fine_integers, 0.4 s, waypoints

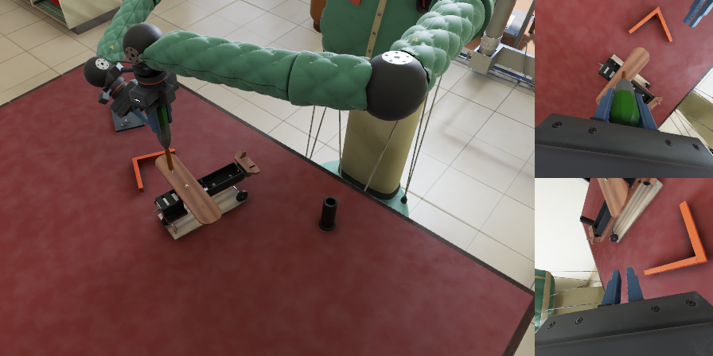R 674 -365 134, -17 82 -55, 68 -31 -66, 12. L 782 -154 320, 1 1 -100, -98 -21 -1, 33. Camera 1254 583 1057, -51 -44 -74, -65 76 0
67360,-36503,13367,-19726,-8949,-2599,1167,78208,-15358,32012,-24365,19715,-7,3347

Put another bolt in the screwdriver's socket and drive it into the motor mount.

66294,-41391,11367,-24069,-3378,461,1167,83501,-10781,31012,-24261,19853,-24,2006
